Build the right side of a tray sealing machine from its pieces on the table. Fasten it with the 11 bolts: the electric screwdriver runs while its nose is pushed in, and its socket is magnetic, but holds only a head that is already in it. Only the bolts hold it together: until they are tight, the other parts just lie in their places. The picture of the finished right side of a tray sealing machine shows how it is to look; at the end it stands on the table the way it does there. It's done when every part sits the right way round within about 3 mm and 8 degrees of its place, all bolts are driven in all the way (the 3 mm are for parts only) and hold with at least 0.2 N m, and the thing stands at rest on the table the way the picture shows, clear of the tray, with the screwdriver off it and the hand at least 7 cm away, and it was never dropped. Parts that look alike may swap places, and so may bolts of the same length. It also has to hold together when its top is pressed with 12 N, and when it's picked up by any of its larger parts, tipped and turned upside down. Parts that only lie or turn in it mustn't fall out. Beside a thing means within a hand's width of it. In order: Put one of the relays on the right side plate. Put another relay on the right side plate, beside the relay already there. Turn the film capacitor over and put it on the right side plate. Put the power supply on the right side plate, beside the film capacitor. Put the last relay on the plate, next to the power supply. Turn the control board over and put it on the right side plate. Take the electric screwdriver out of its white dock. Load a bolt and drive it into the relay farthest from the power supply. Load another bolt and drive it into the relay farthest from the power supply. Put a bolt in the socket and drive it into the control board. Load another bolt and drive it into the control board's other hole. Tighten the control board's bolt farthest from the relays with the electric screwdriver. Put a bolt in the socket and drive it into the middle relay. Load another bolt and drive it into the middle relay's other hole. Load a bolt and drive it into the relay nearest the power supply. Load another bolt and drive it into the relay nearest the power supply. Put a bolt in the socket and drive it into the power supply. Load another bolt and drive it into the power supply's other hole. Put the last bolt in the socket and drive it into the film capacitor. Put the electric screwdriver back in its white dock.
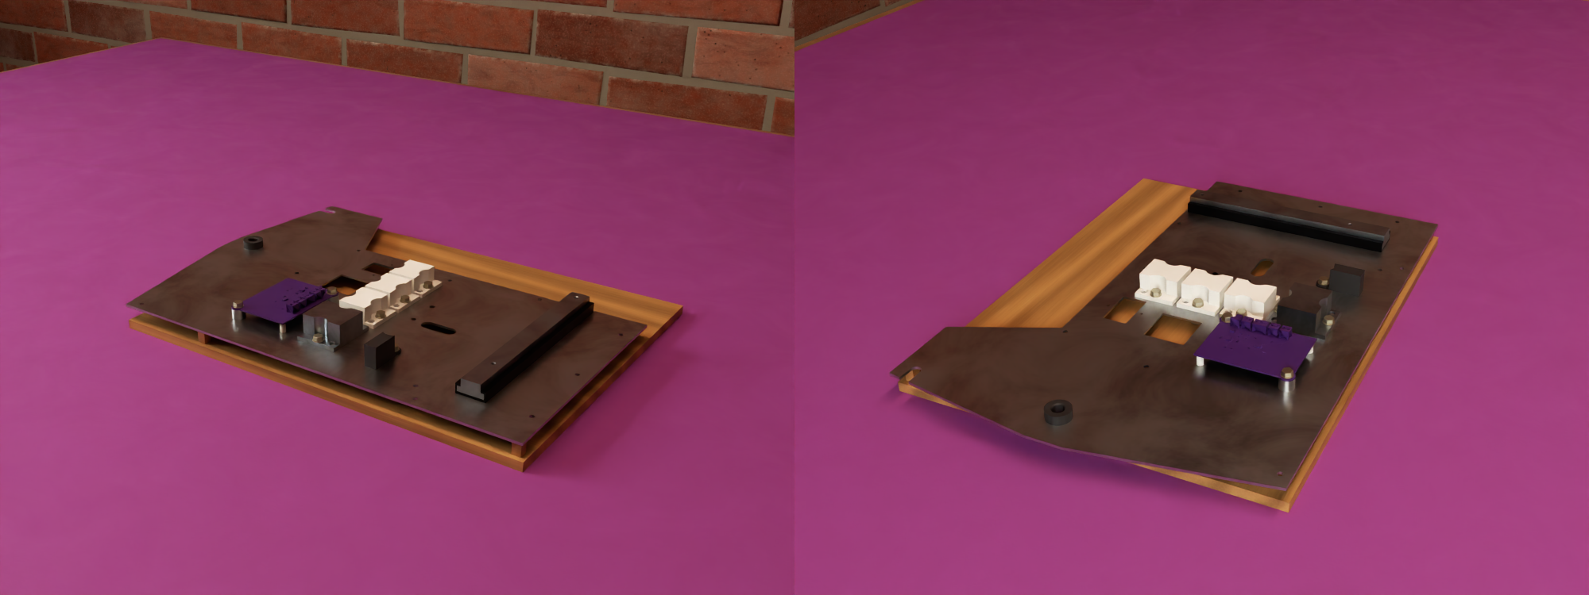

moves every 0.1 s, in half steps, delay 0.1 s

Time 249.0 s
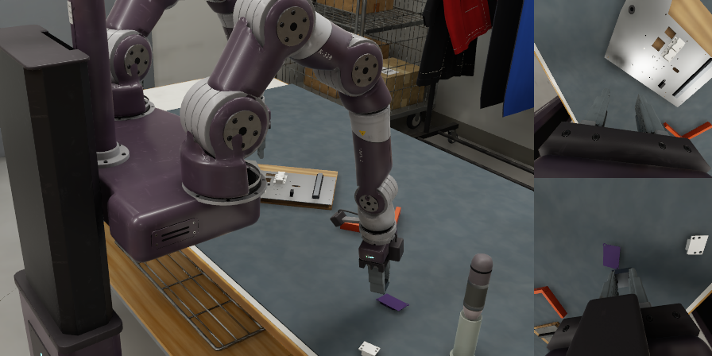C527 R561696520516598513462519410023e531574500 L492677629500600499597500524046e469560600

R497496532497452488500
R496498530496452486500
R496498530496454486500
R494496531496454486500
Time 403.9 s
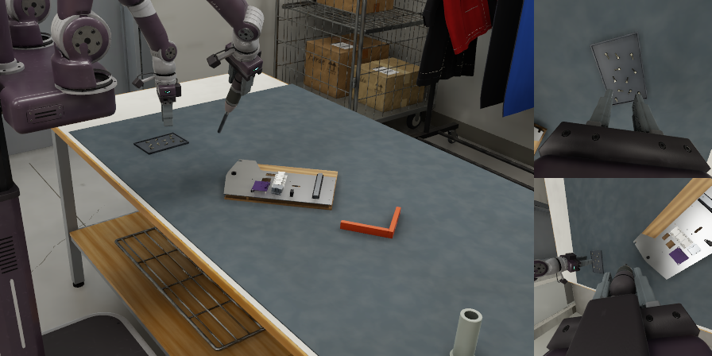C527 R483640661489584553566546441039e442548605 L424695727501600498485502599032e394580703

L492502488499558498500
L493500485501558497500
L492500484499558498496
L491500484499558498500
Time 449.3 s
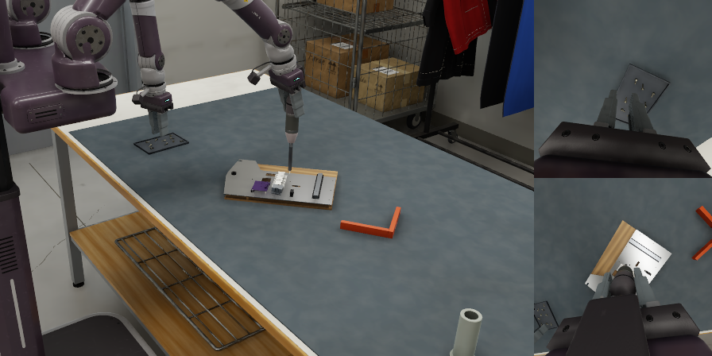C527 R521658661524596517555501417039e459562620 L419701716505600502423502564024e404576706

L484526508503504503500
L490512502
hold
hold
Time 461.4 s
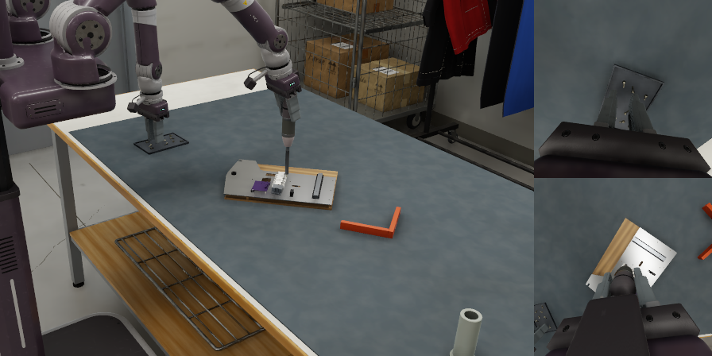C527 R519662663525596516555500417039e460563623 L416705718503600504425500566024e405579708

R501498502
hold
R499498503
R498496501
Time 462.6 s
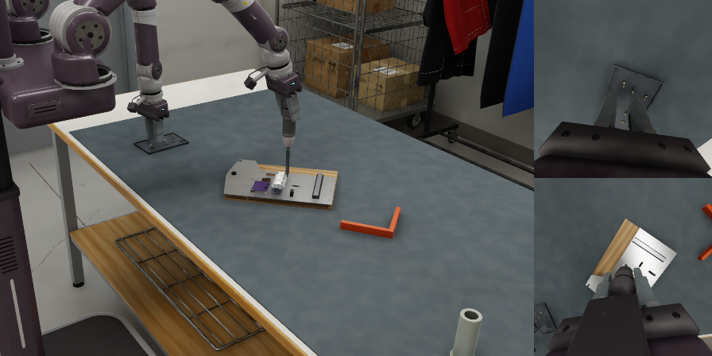C527 R519662664525595516555500417039e460563623 L416705718503600504425500566024e405579708

hold
Re510492507
hold
hold
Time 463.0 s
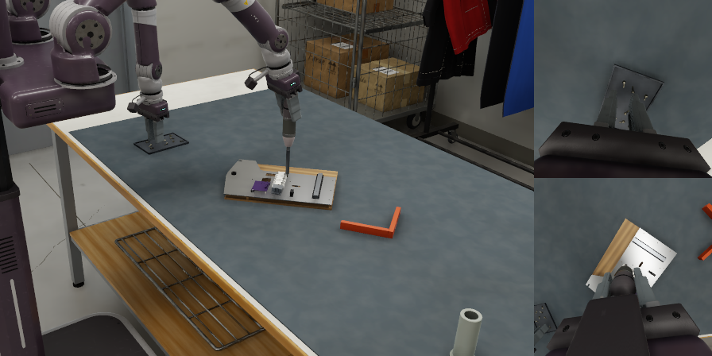C527 R519662663525596516555500417039e461562623 L416705717503600504425500566024e405579708

hold
R497494499
hold
hold
hold
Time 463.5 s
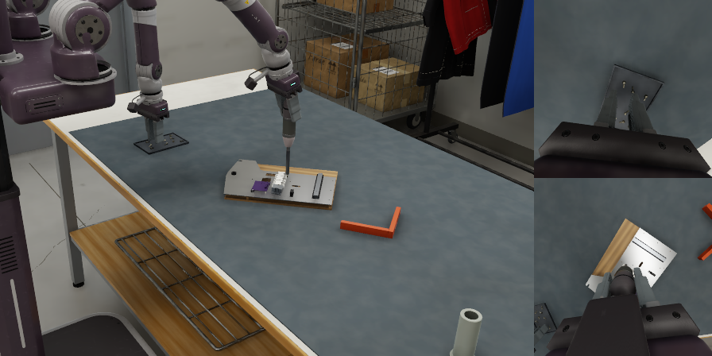C527 R519662663525595516555500417039e461562624 L416705718503600504425500566024e405579708

R495496498
R492498497
hold
R495498498
R497500497
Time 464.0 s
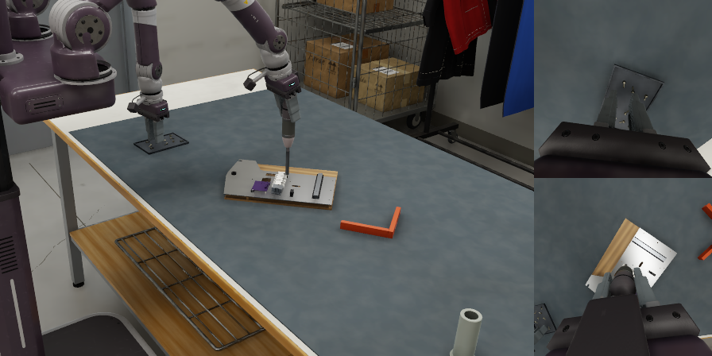C527 R519662663525595517555500417039e461562624 L416705718503600504425500566024e405579708

R497500497
hold
hold
hold
hold
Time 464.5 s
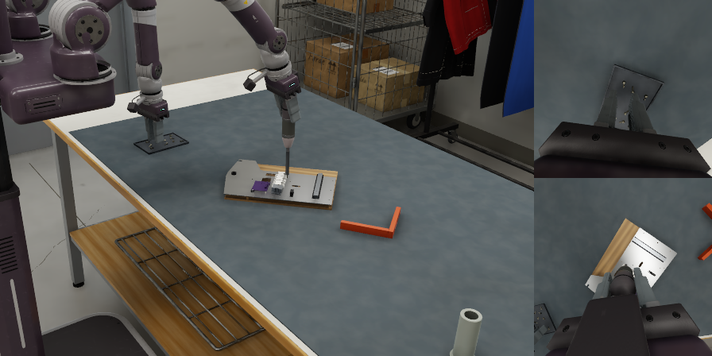C527 R519662663526595517555500417039e461562624 L416705718503600504425500566024e405579708

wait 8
R497498499
R497494499
R495494498
R494496496
hold
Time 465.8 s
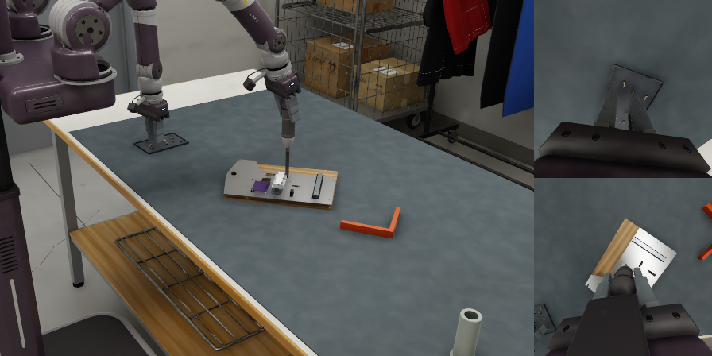C527 R518662663526595517555500417039e460562624 L416705718503600504425500566024e405579708

R493498499500500504500
hold
R496500500
hold
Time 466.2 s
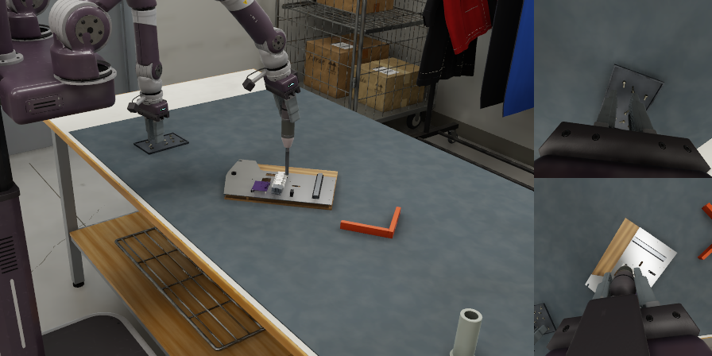C527 R518662663526595517556500417039e460561624 L416705718503600504425500566024e405579708

hold
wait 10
R495498498
R496496500
R495494498
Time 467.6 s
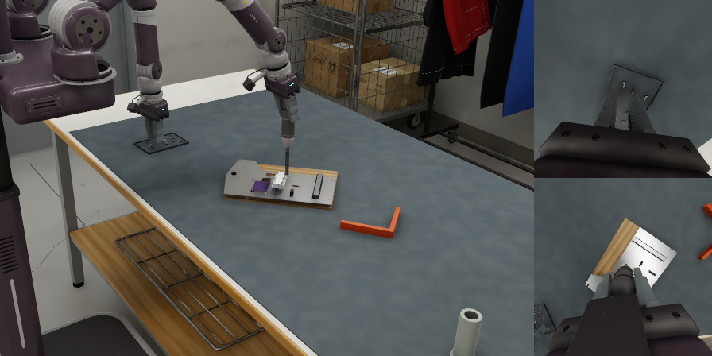C527 R518662663526595517556500417039e460561624 L416705718503600504425500566024e405579708

R495496498
hold
R495498498
R495500498
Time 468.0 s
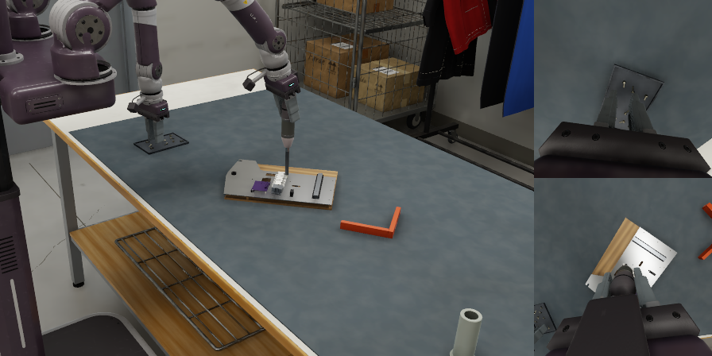C527 R518662663525595517556500417039e460561624 L416705718503600504425500566024e405579708

hold
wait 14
R495498498
R496498500
R496496500
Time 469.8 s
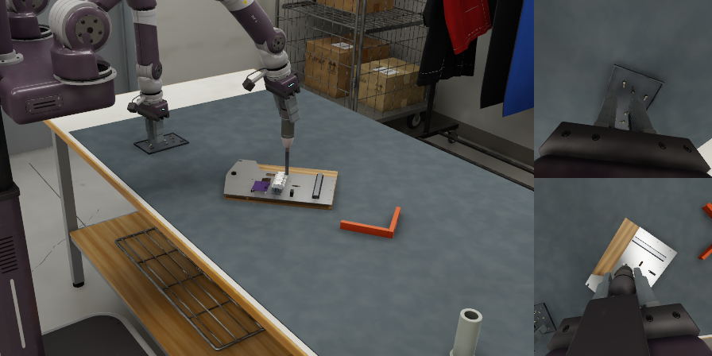C527 R518662663526595517556500417039e460561624 L416705718503600504425500566024e405579708

R494496501
hold
R491496500
R492496497
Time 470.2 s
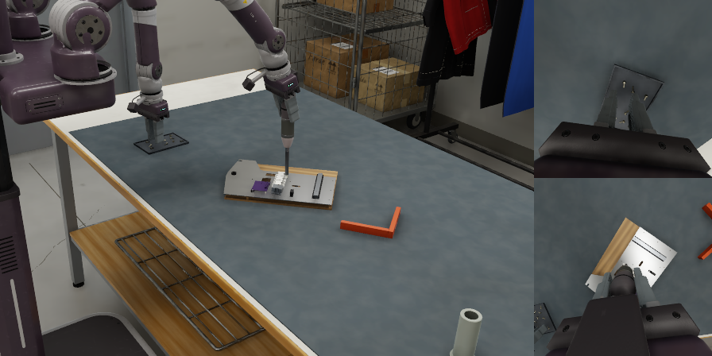C527 R518662663526595516556499417039e460561624 L416705717503600504425500566024e405579708

R493498494
R496496495
R498496496
hold
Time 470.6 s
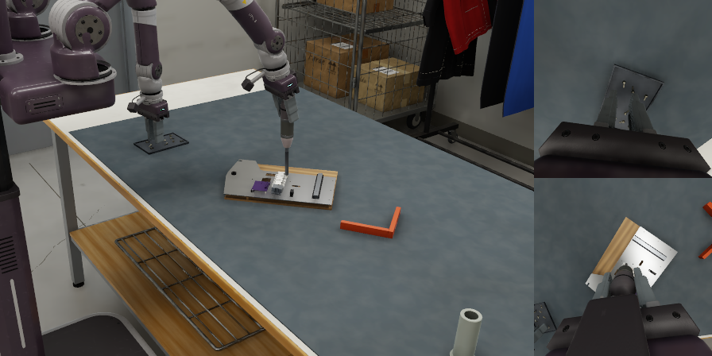C527 R517662663525595517556500417039e460561623 L416705718503600504425500566024e405579708

R500498500
R500496500
R499496503
hold
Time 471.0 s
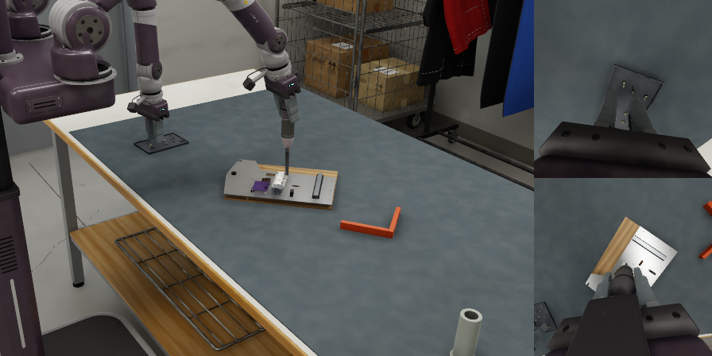C527 R518662663524596516556500417039e461562624 L416705718503600504425500566024e405579708

R495496503
R494496501
R495496498
R496496495
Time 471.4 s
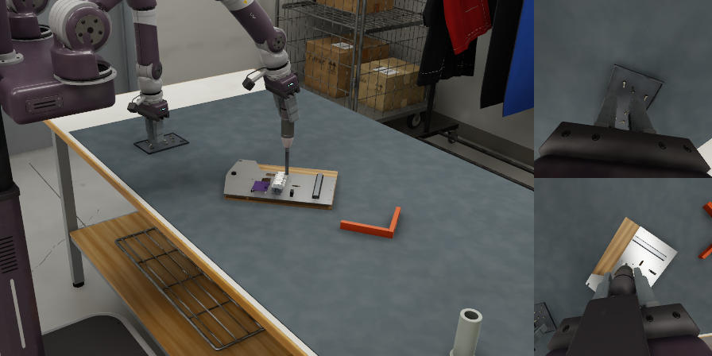C527 R518662663525595516556500417039e460561624 L416705718503600504425500566024e405579708

hold
R497498497
hold
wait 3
Re508496507
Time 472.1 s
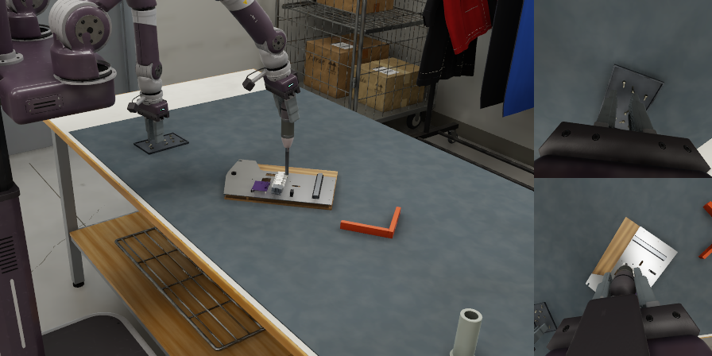C527 R518662663525595517556500417039e460561624 L416705718503600504425500566024e405579708

hold
hold
hold
hold
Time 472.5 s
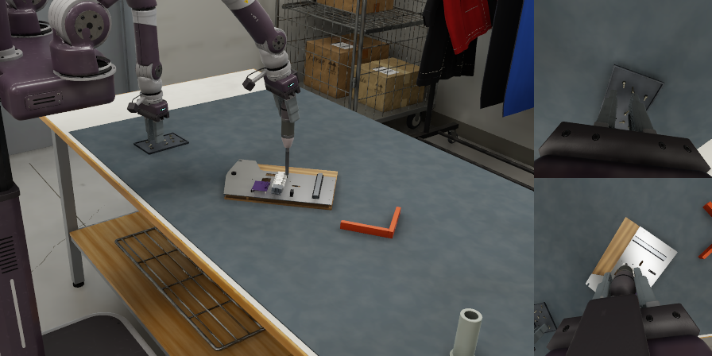C527 R518662663525595517556500417039e461560624 L416706717503600503425500566024e405579708

hold
hold
hold
hold
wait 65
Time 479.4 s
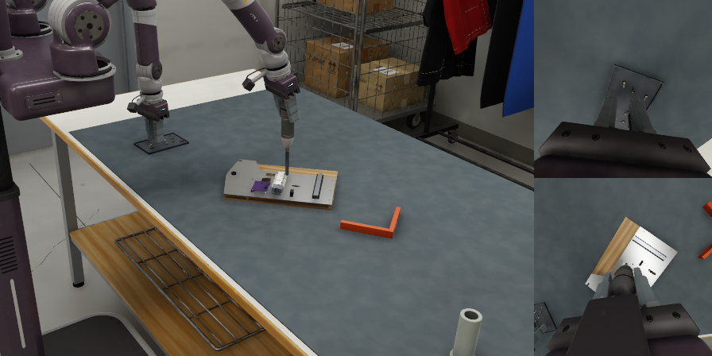C527 R518662663525595517556500417039e461560624 L416705718503600504425500566024e405579708

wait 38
R496496500
R496494500
R495494498
R492494497
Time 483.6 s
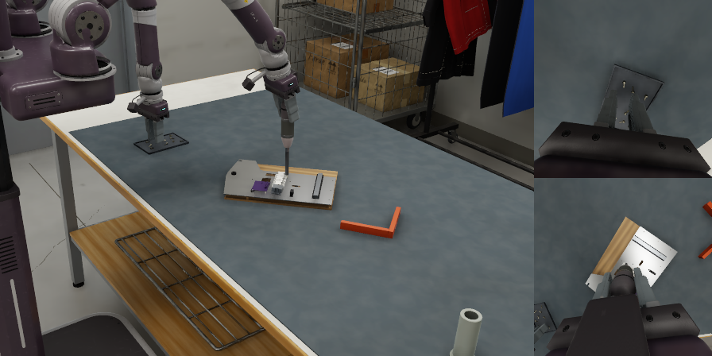C527 R518662663525595517556500417039e461560624 L416705718503600504425500566024e405579708

hold
R495498498
hold
R497500497
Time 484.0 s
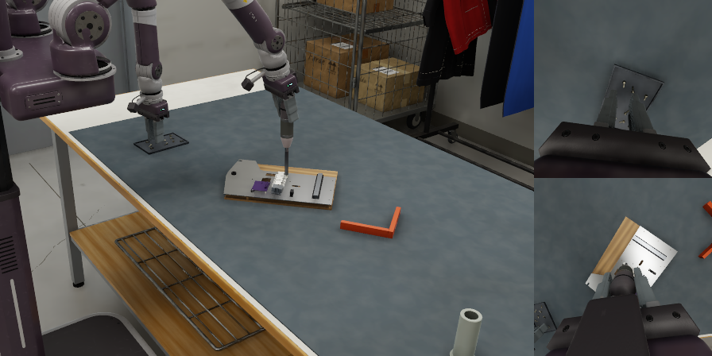C527 R517662663525595517556500417039e461560624 L416705718503600504425500566024e405579708

hold
hold
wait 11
R495498498
R495496498
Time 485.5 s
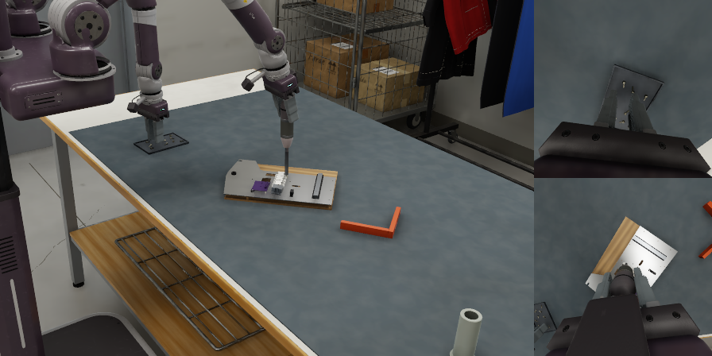C527 R517662663525595517556500417039e461560624 L416705718503600504425500566024e405579708

R496496500
hold
R496496500
hold
